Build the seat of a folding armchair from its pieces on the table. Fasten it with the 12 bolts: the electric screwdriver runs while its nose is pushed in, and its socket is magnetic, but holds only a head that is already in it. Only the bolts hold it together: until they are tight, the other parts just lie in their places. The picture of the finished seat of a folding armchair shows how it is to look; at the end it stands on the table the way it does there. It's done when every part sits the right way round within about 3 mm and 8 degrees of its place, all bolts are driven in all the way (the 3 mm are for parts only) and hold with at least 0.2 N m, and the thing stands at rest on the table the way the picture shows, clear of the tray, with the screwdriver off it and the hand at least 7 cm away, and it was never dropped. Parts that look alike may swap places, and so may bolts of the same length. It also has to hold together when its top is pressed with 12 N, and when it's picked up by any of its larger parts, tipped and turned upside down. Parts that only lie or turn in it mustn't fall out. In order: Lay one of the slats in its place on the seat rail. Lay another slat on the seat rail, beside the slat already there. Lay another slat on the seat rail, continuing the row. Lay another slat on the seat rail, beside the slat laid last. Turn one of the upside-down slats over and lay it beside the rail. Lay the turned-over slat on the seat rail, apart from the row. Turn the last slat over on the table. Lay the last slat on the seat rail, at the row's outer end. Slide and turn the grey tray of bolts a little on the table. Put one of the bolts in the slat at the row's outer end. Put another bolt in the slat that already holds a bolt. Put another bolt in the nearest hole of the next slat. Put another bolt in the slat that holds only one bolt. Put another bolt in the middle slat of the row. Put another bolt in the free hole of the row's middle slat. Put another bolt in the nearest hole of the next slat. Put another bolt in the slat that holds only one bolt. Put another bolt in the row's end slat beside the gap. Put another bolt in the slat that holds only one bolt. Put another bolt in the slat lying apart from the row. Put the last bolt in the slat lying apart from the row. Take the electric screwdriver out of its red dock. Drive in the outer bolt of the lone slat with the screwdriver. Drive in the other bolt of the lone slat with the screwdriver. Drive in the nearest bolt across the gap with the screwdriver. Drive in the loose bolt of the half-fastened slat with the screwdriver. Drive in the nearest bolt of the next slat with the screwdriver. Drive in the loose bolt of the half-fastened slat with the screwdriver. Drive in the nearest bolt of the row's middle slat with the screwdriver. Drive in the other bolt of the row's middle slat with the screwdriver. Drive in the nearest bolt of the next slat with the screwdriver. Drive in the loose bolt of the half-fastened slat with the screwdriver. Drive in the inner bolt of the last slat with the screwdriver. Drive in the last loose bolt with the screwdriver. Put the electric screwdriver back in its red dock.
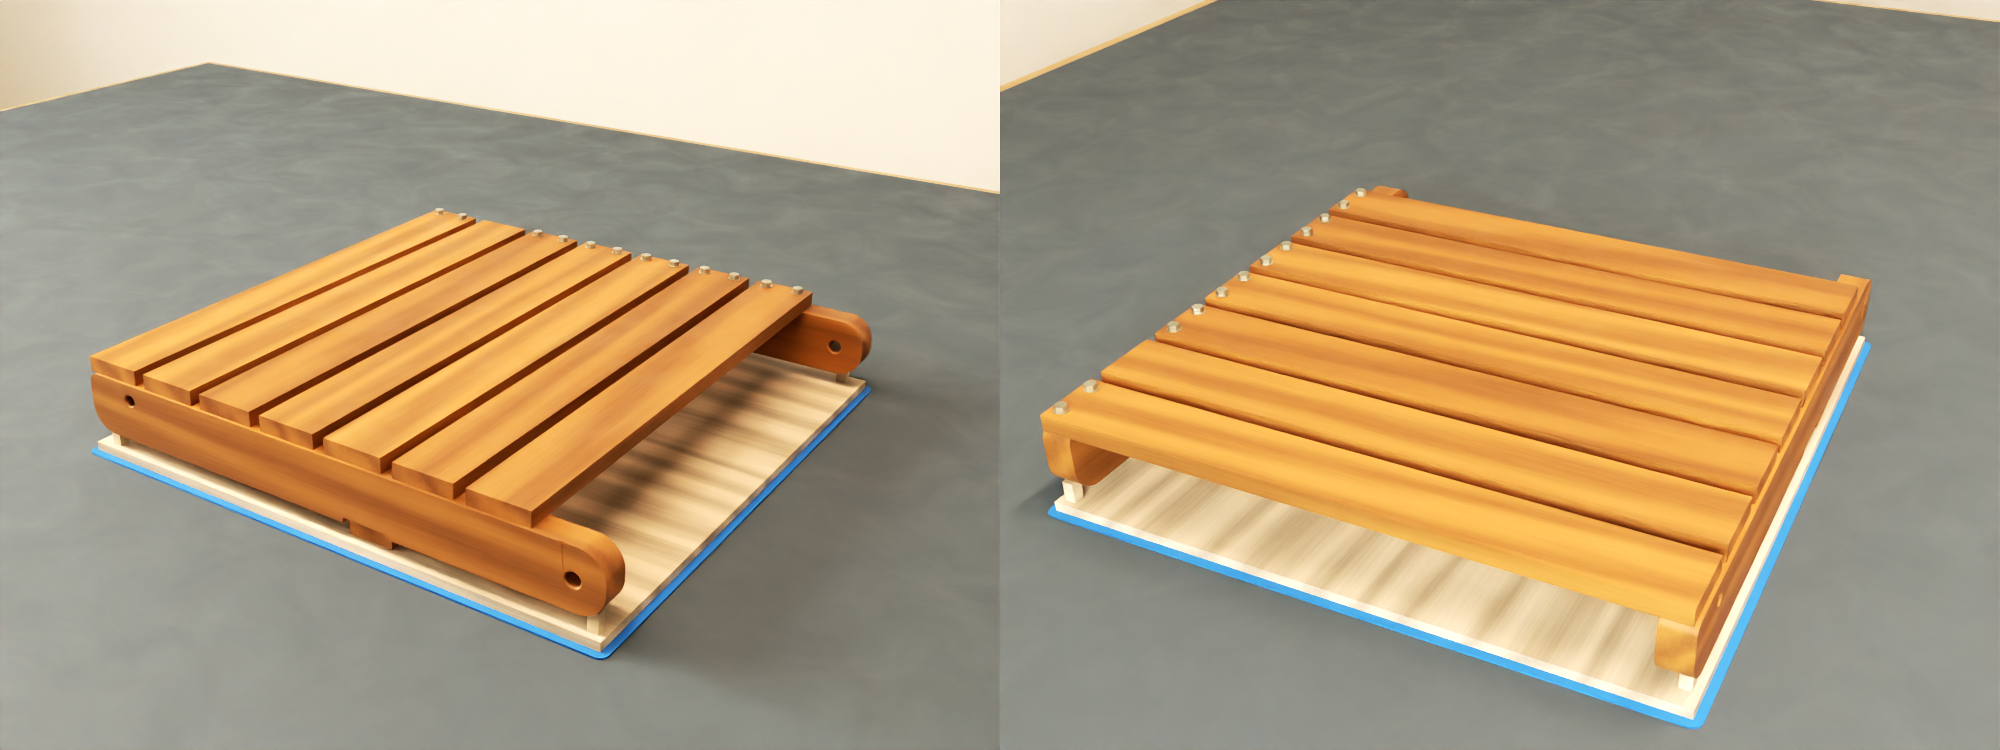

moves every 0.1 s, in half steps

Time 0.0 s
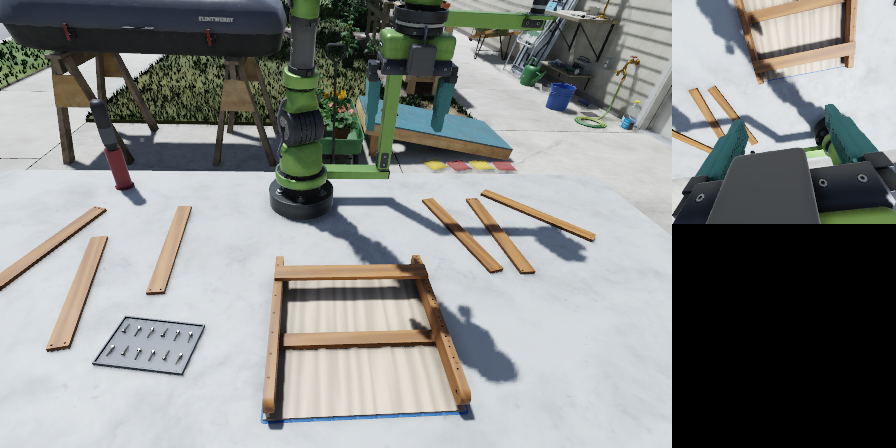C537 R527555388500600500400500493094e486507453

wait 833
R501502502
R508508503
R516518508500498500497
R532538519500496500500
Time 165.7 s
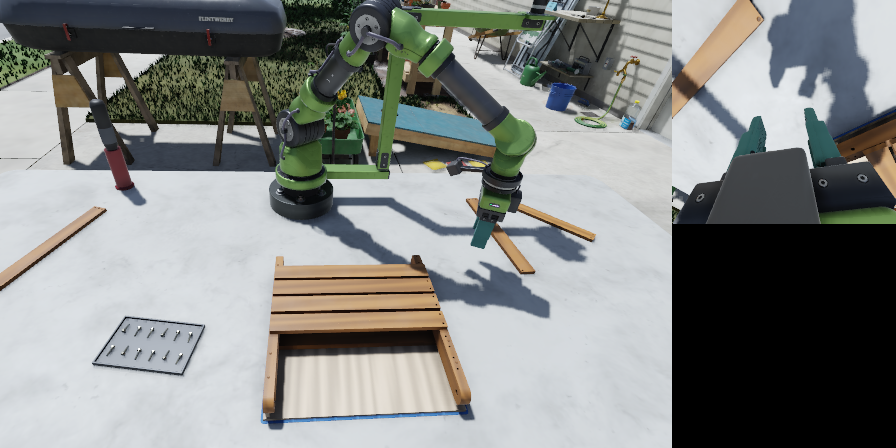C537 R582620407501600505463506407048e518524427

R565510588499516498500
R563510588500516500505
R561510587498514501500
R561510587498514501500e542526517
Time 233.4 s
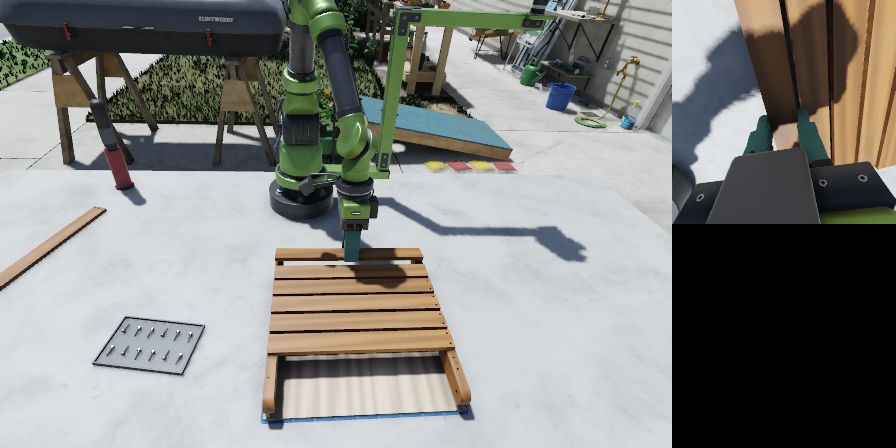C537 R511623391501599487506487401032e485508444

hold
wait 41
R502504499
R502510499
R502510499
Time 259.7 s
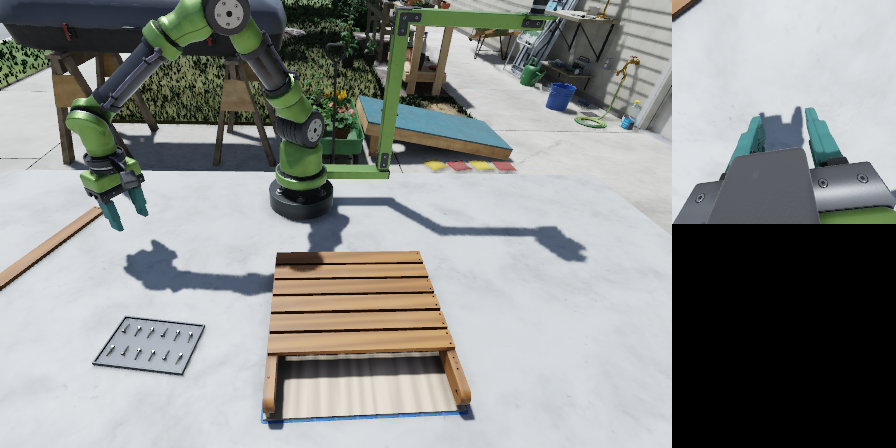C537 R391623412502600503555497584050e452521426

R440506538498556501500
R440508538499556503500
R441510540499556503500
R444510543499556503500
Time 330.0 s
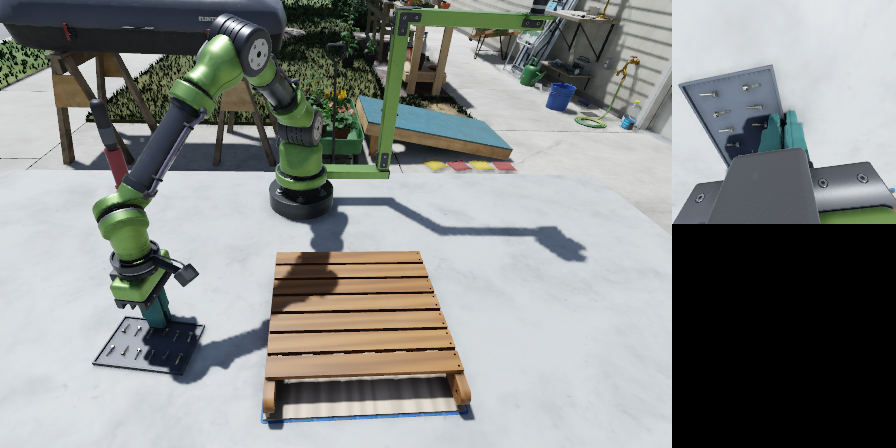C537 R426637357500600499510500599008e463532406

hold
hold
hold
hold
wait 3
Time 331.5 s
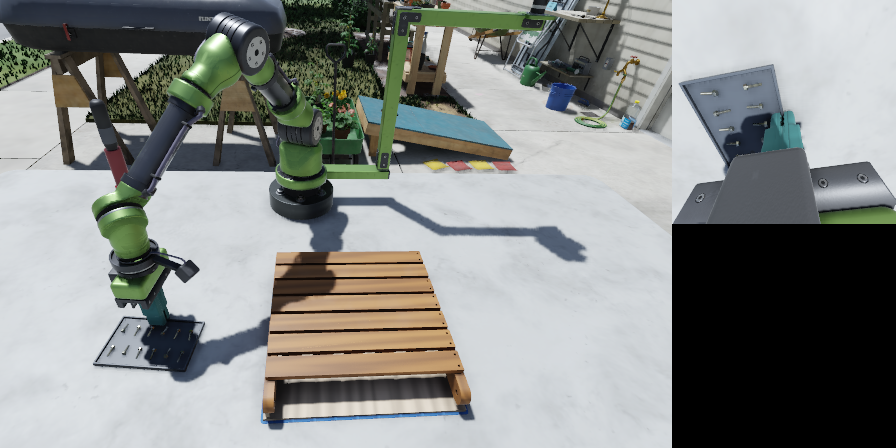C537 R425637358500600499503501600003e462531407

R494500516501468502500
R494500516502468499500
R493500514502468499500e481496512
R494500516502468499500
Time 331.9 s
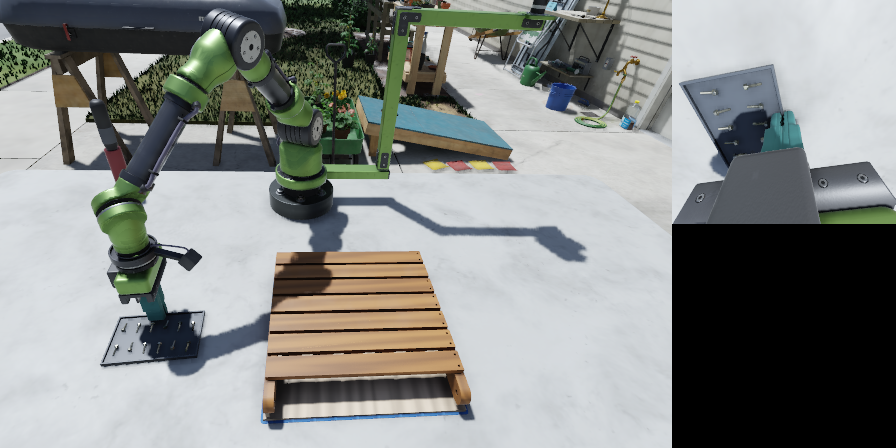C537 R423637361501600499483501599003e459530409

R495500515501466502500
R497502514502468499500
R496502512502466499500
R496502512502466499500
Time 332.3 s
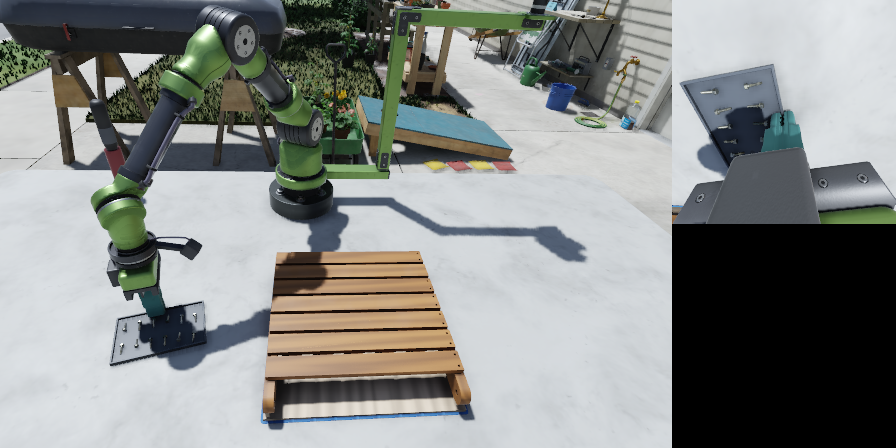C537 R422637363501600499465501594003e457529411

R498502512503466501500
R498502512502464499500
R498502512501464497500
R500502511502466499500
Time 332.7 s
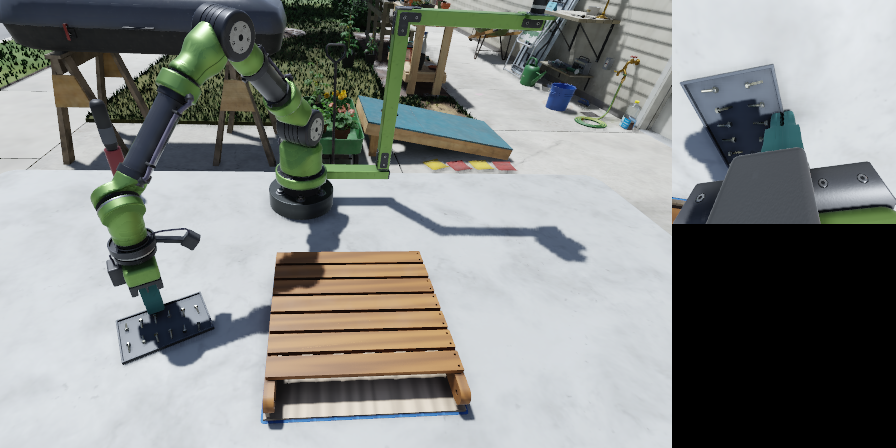C537 R421637364500600499446501584003e455528413

R500502511503466501500
R502502510502466499500
R502502510502468499500
R502502510502474499500
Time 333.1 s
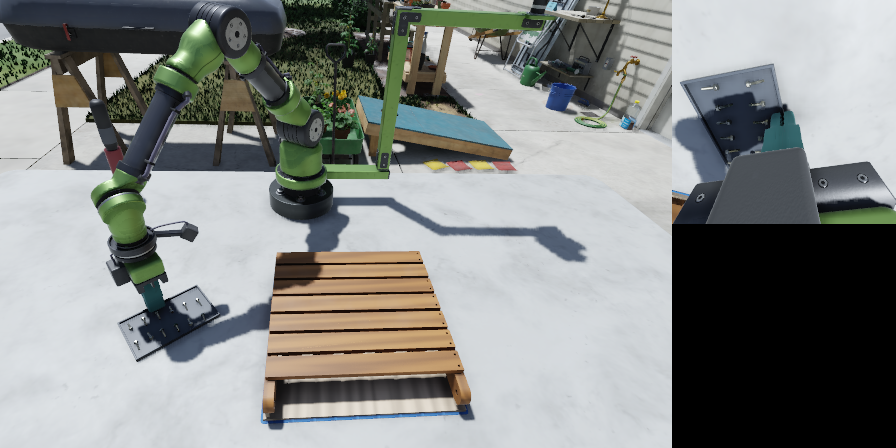C537 R420637366500600499432501573003e454528414

R503502507502480499500
hold
hold
hold
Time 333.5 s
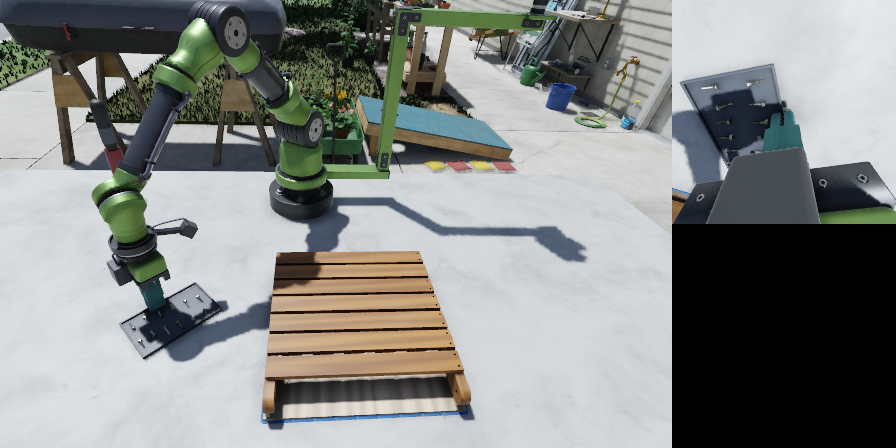C537 R420637366500600499427500568003e453528415

hold
hold
R503502503502496499515
R503502503502496499506
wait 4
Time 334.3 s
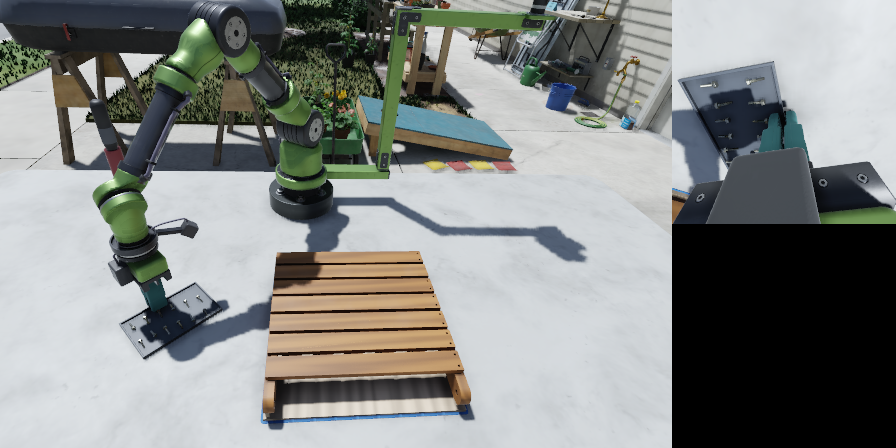C537 R421637367500600500426500567008e453528415

hold
hold
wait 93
R500490500
R500476500502498499500
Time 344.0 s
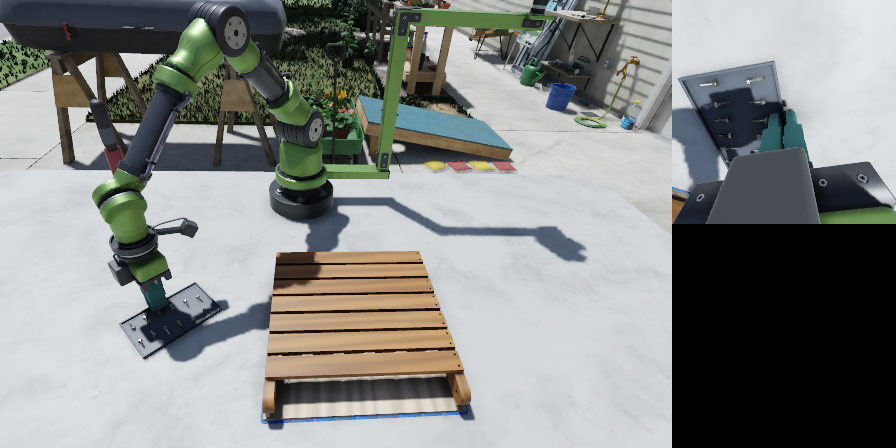C537 R421637367500600500426500567008e453527415

R502462495507488495500
R507454491512476488500
R511462489520464485500
R511474489526458485500
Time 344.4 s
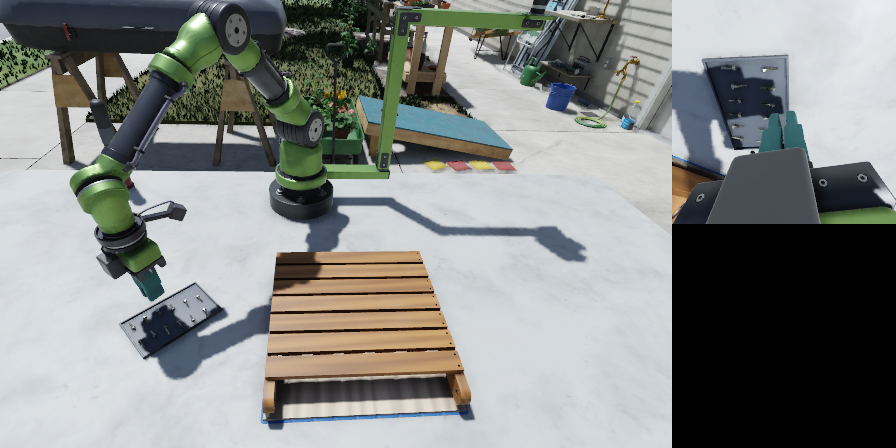C537 R422628365506599509416500554008e453528415

R511484489531456485500
R509488490531456487500
R507490491533454491500
R505490491532454493500
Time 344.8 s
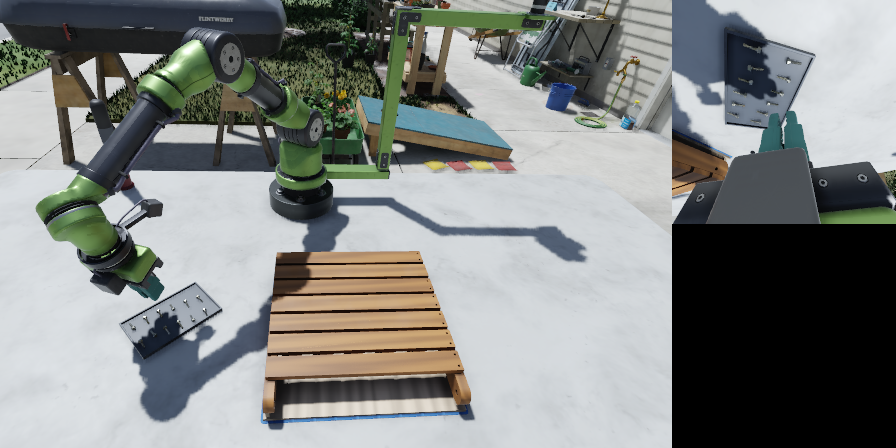C537 R424625363508594534403500523008e452537406

R505490491533456495500
R504492490534456499500
R504494488533454501500
R504496488532454504505
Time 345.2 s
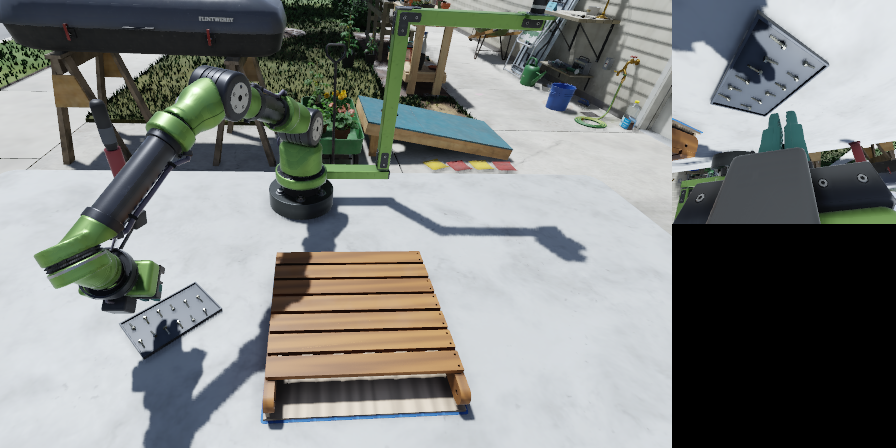C537 R425623361494583556401500490008e456549396

R503496486533456506500
R503496486532456510500
R500498485531454513500
R499502481530454514497
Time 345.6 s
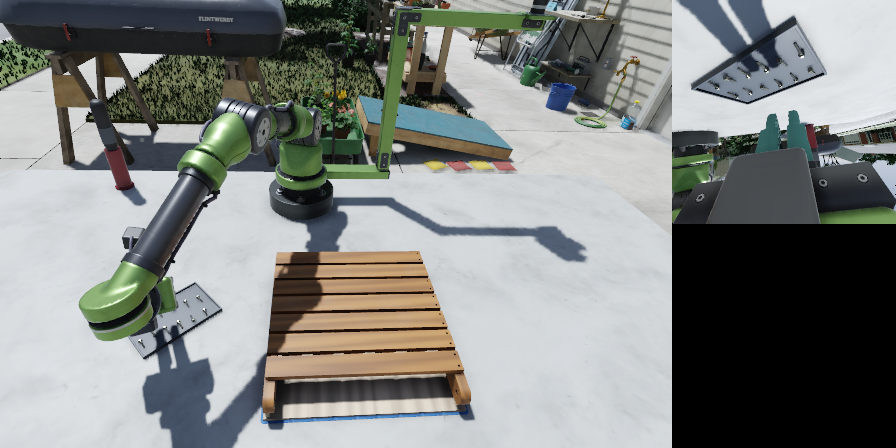C537 R425622358468566568409500457013e466558389

R499506477528454516500
R501510476526456520500
R503524475521462519507
R506538474515470515500
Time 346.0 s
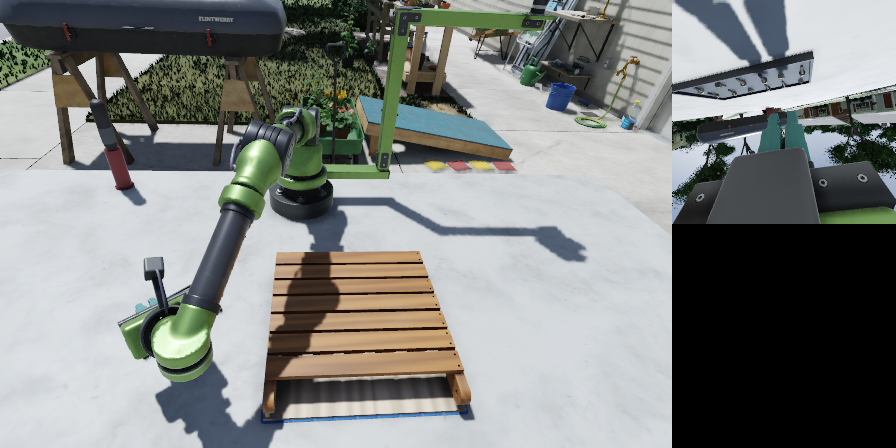C537 R425625353440547564427500431009e475566385

R505538481508482510500
R501530493
R499518498
R500506500499500498500
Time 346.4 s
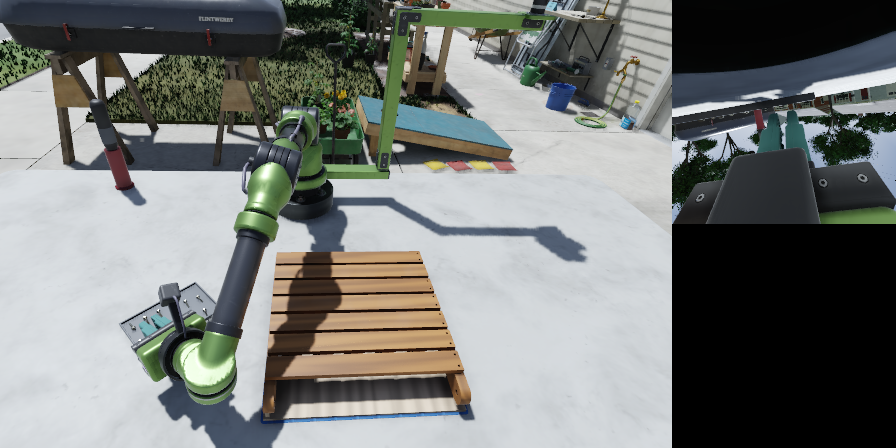C537 R426632350433542561433500426010e478572383

hold
R500500500
hold
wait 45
R500504500
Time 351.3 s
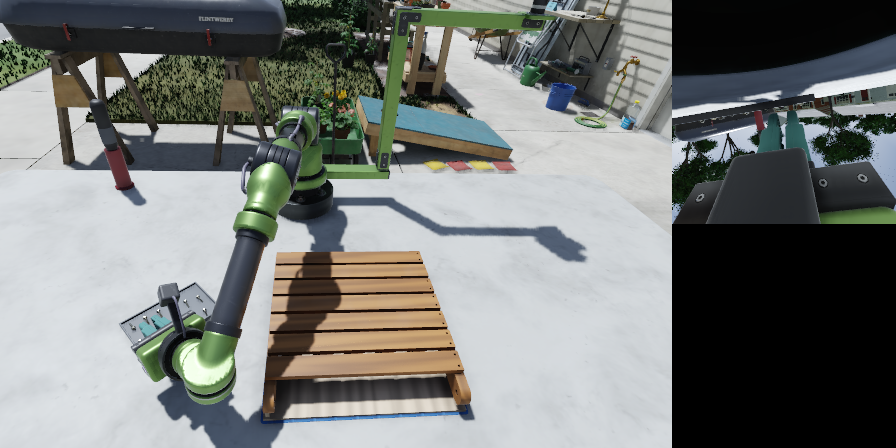C537 R426632350433543561433500426010e478572383

R500508500
R500512500
R500512500
R500508500
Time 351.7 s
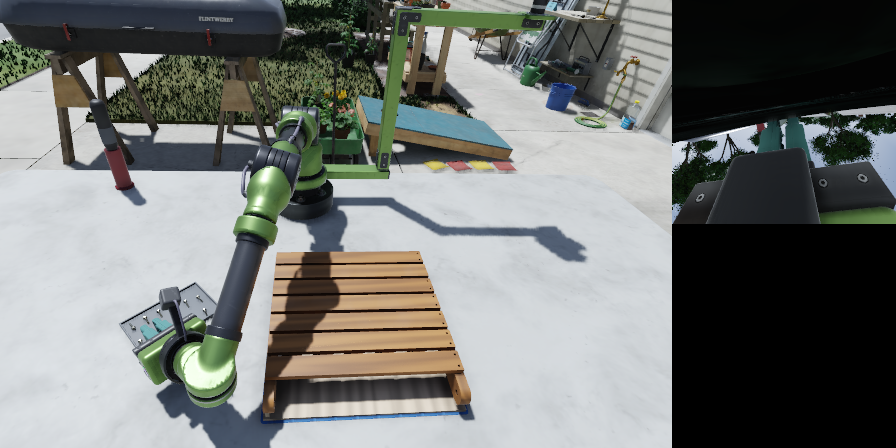C537 R426634350433543561433500426010e477574383

hold
hold
R500500500500500500491
hold
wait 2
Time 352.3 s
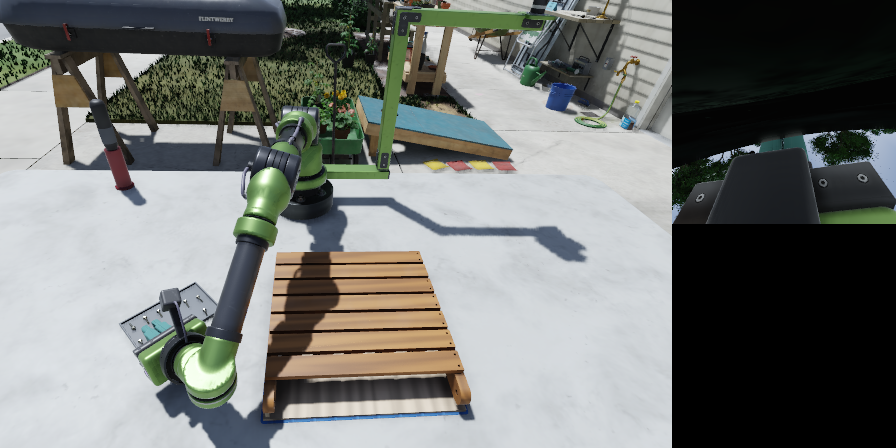C537 R426634350433543561433500426006e477574383

hold
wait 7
R502496499
R506486498
R517474493
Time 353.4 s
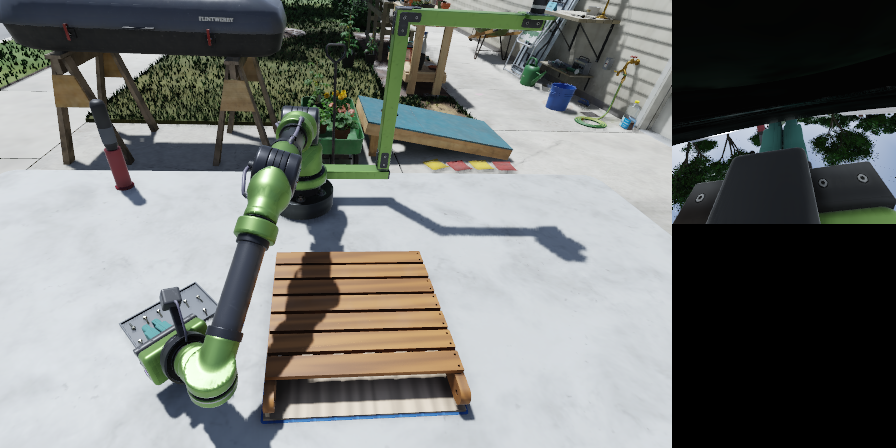C537 R426633350433543561433500426006e478573383

R537460485497498497500
R560452477494496492500
R580456473488494486500
R592466470483490479500e524442516
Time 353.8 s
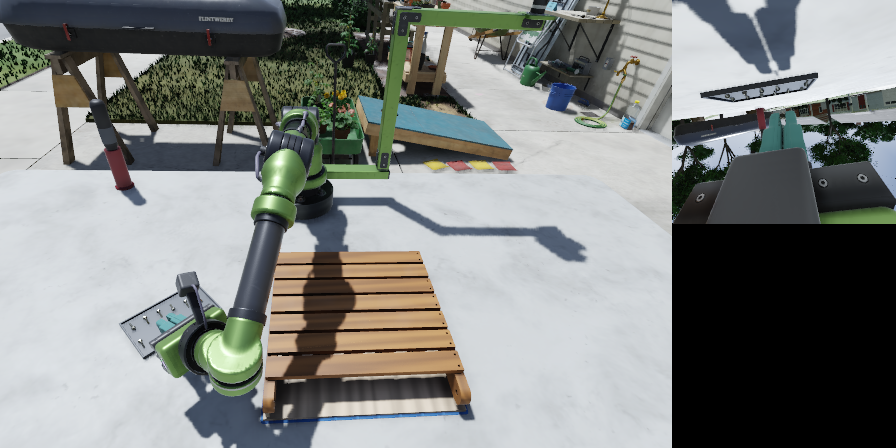C537 R438624346434550556435500424006e484566385

R598470470480488474500
R602472468478486468500
R605478471475484467500
R608482472476484464500
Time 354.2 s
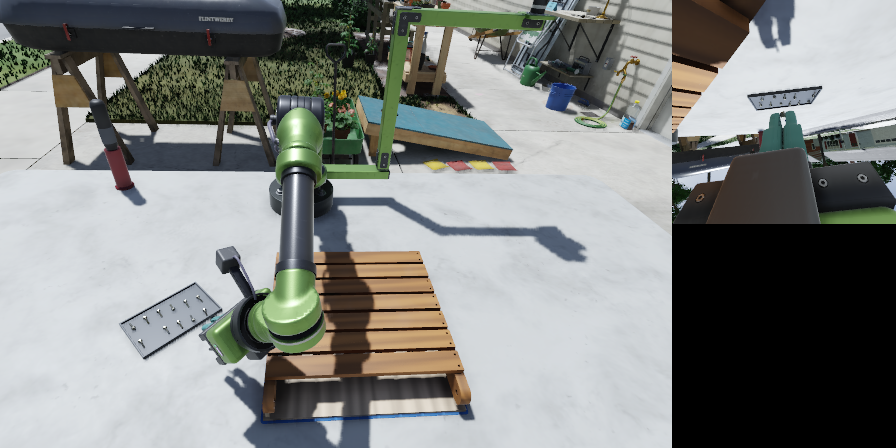C537 R460618339442571540444500417006e487552390

R609484476477484462500
R610486478477484462500
R613486479477484460500
R613488481480484458500
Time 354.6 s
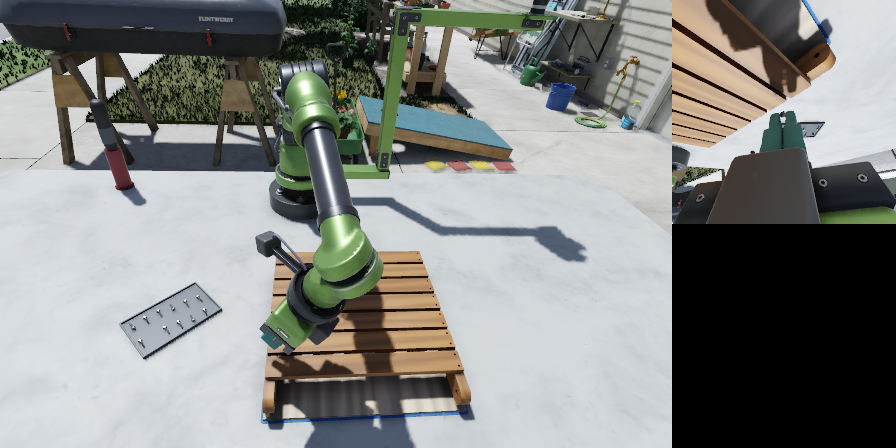C537 R484615334461590520454500411006e488542395

R615488484482484458500
R616492486482484458500e485478515
R618494487482484458500
R617496490485484459500
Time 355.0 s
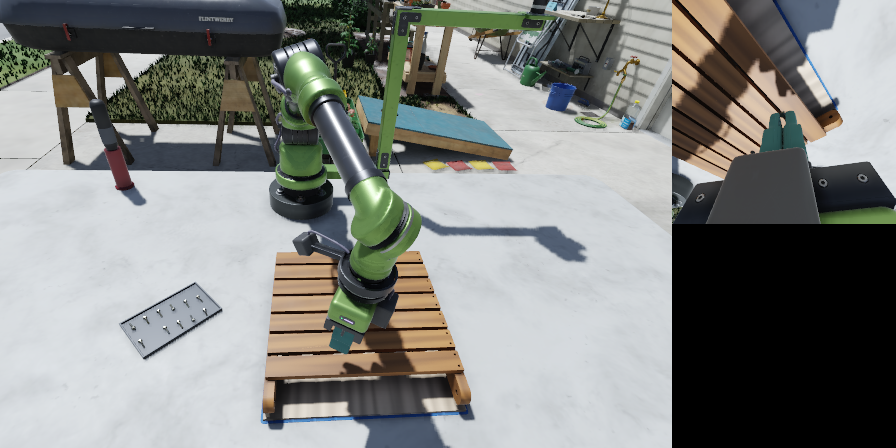C537 R509613331489599504465500406006e486537398

R617498494487484458500
R615502500487484460500
R614506504491484463500
R610512504493488468500
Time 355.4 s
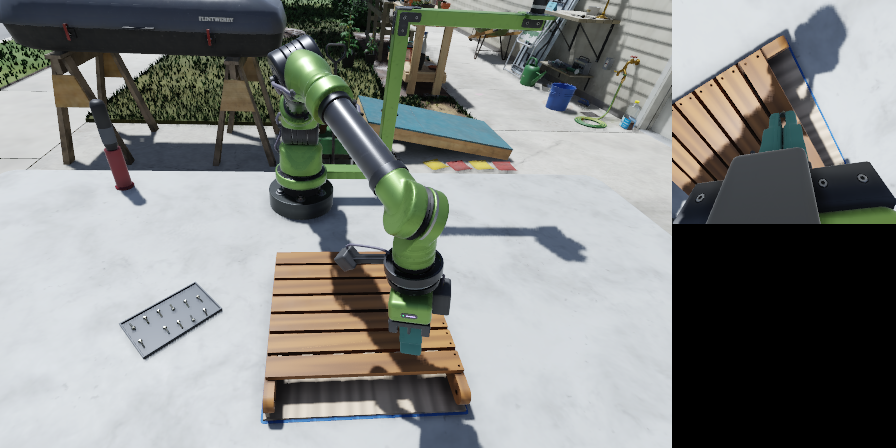C537 R534613331518598496477501403006e486537398

R595524504495492478500
R569534504497496488500
R536534502498498494500
R509526501
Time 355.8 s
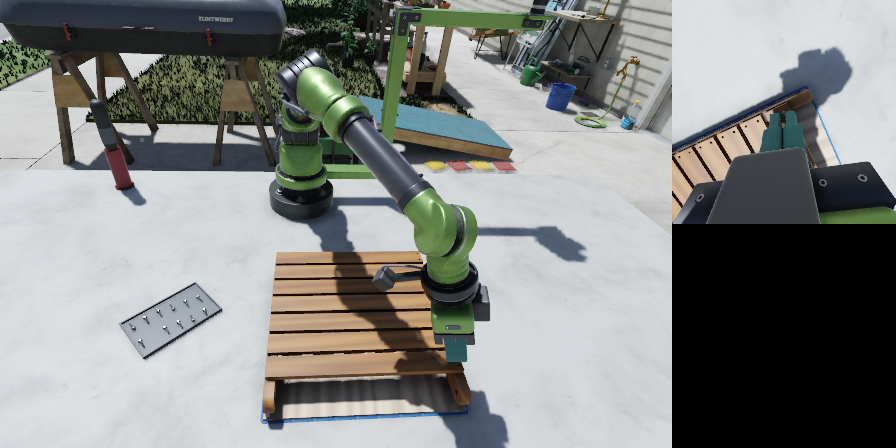C537 R549619331529596495481500402006e489542396

R500514500
hold
hold
hold
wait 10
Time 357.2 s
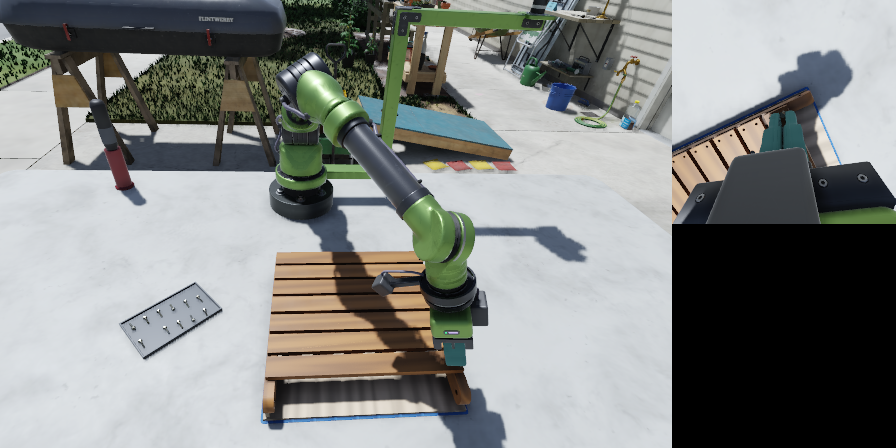C537 R549620331529596494481500402006e489542395

R499504503
R499510503
R498510501
hold
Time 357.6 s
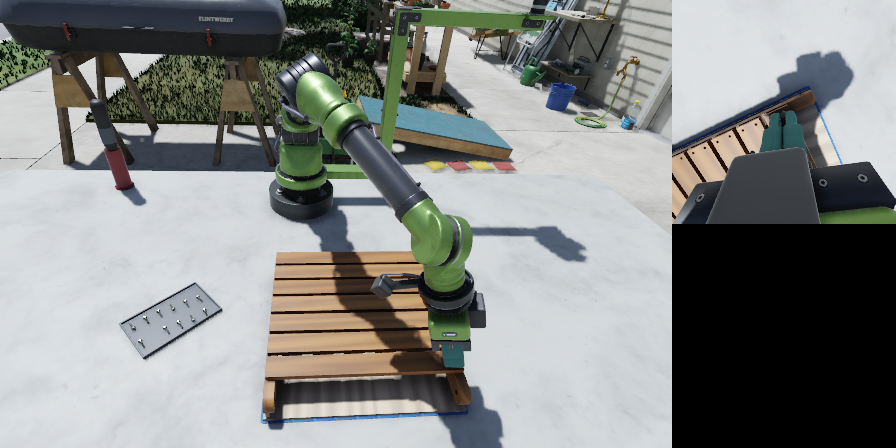C537 R549622332529596494481500402006e489543395

R500502500
R500502500
R500504500
hold
hold
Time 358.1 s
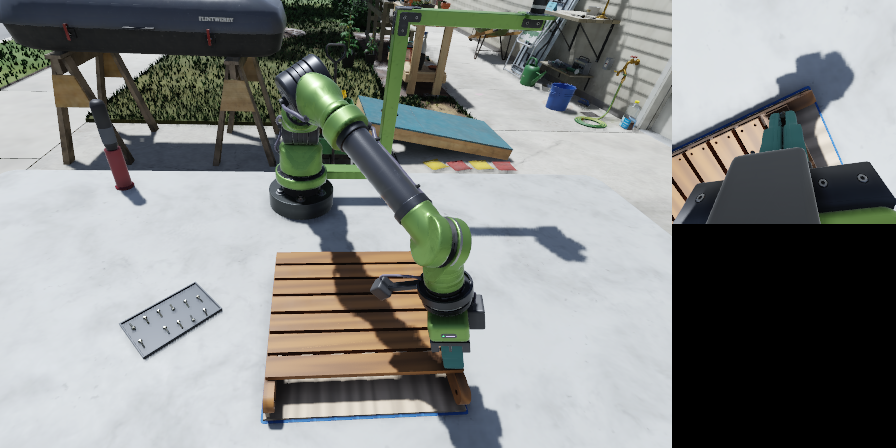C537 R549623332529596494481500402006e489543395

hold
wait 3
R500502500
R500504500
R500506500500500500514
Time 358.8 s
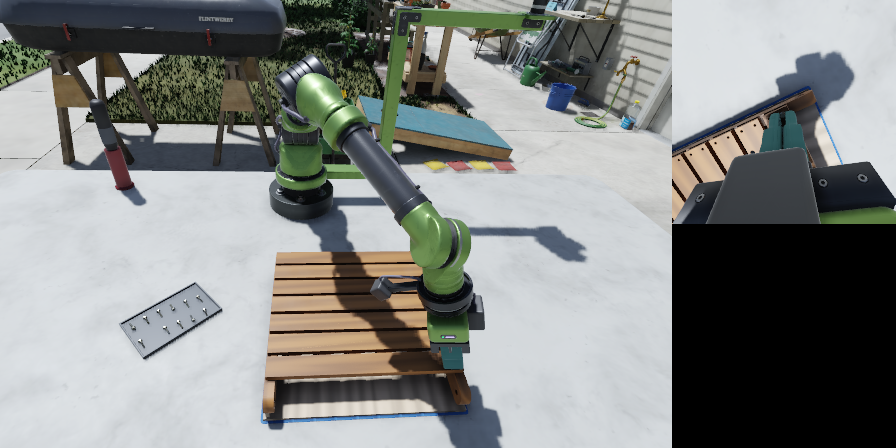C537 R549623332529596494481500402006e489543395

R500504500500500500505
hold
hold
hold
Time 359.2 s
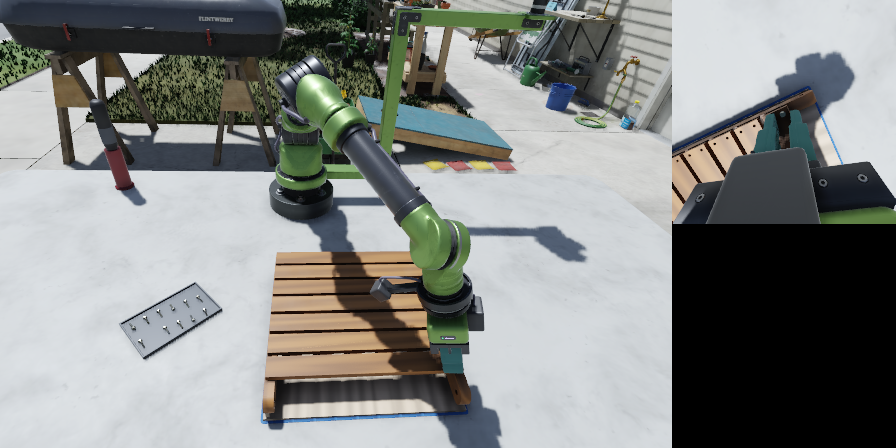C537 R549624332529596494481500402011e489543395

hold
hold
hold
hold
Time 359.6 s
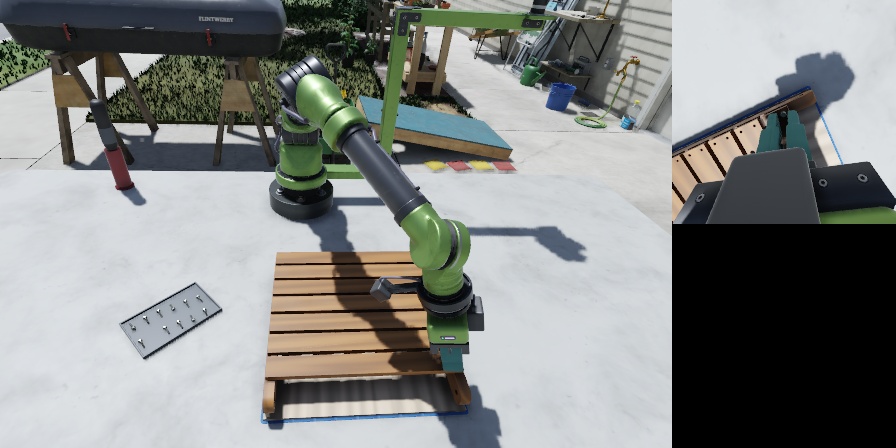C537 R549624332529596494481500402011e489543395

hold
hold
hold
hold
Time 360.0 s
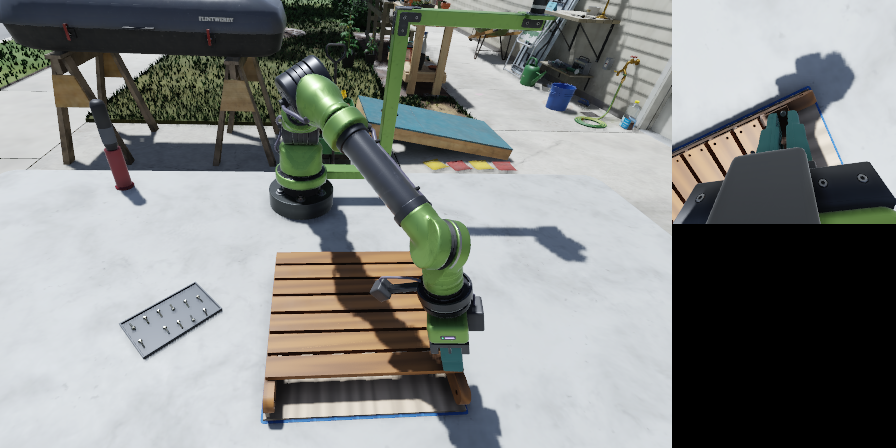C537 R549623332529596494481500402011e489543395

hold
hold
hold
hold
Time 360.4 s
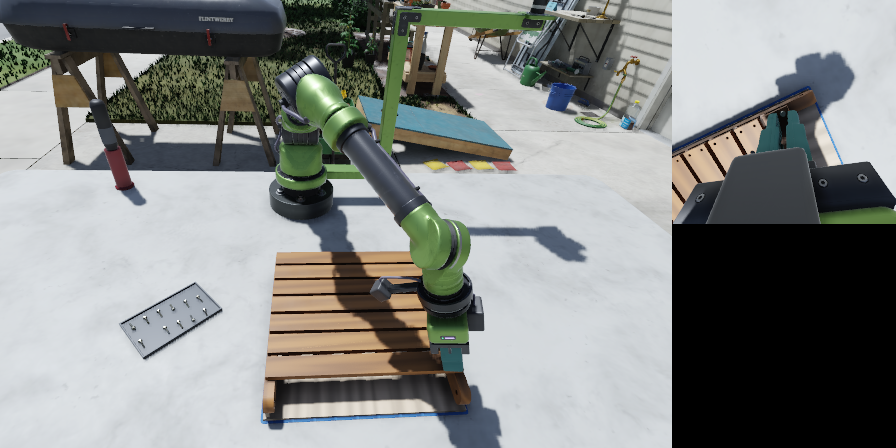C537 R549623332529596494481500402011e489543395

hold
hold
hold
hold
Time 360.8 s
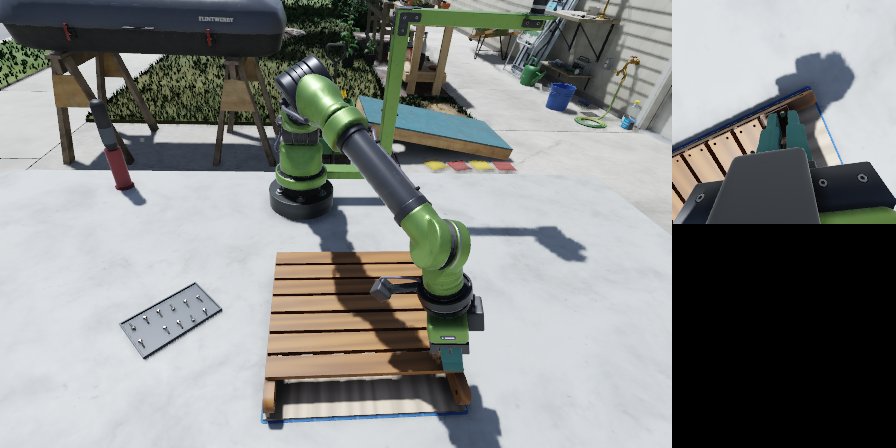C537 R549623332529596494481500402011e489543395

hold
hold
hold
hold
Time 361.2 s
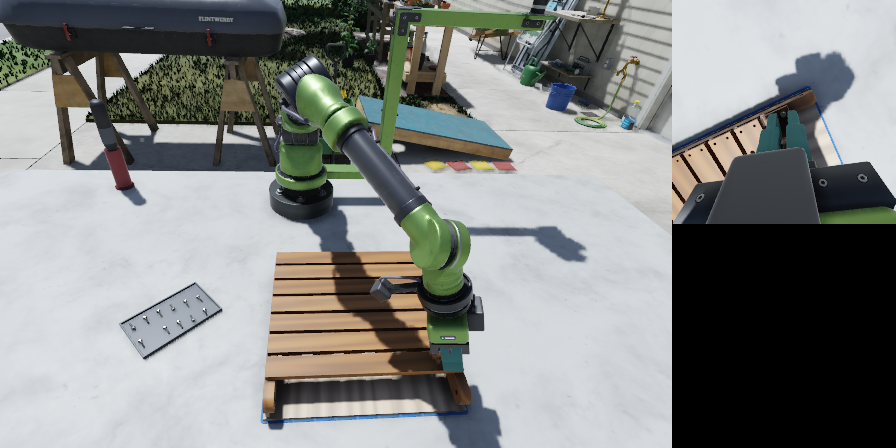C537 R549623332529596494481500402011e489543395

hold
hold
hold
hold
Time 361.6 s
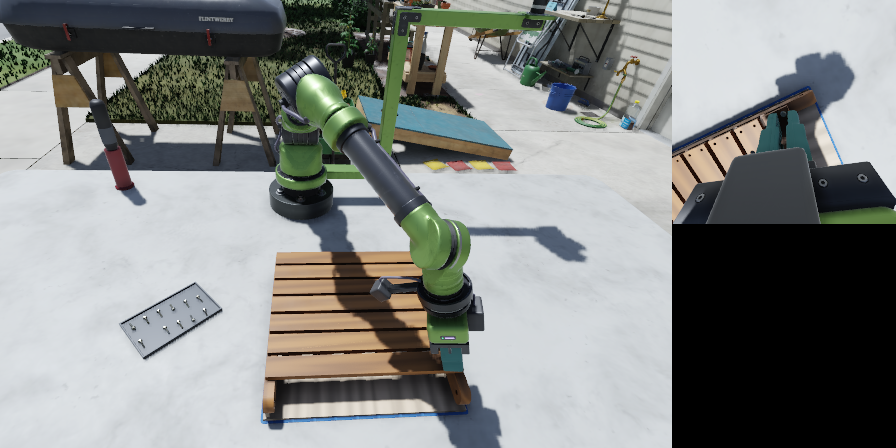C537 R549623332529596494481500402011e489543395

hold
hold
hold
hold
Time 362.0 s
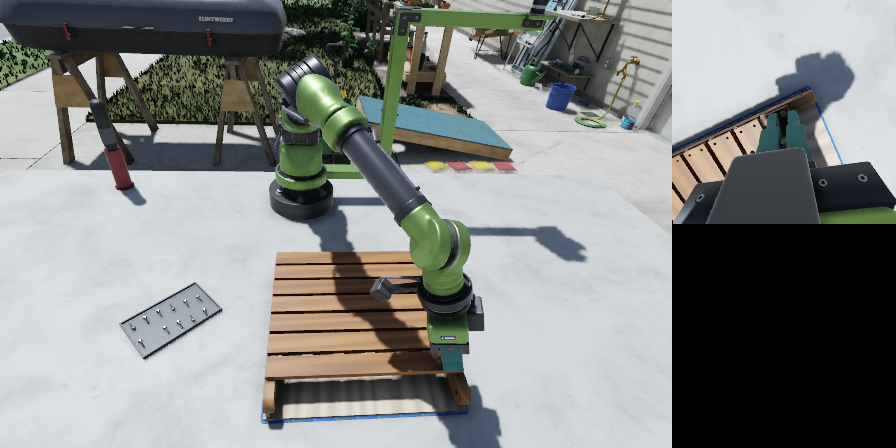C537 R549623332529596494481500402011e489543395

hold
hold
hold
hold
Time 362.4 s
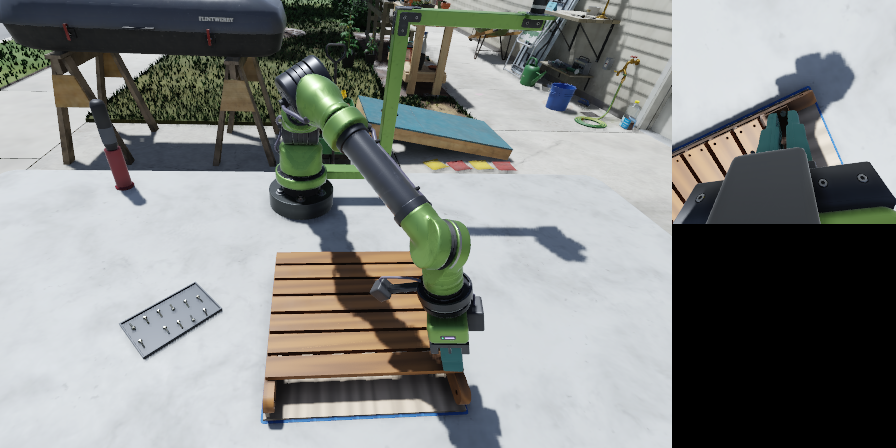C537 R549623332529596494481500402011e489543395

hold
hold
hold
hold
